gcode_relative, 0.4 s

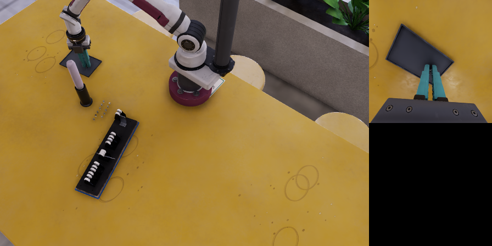R 173 -408 775, 4 4 -100, -65 76 1, 7. Camera 673 495 1875, -41 -32 -85, -62 79 0

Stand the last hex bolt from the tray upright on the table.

G91 G1 X-0.3 Y2.1 Z9.6 A0.4 B-0.3 C-1.3 S0.0
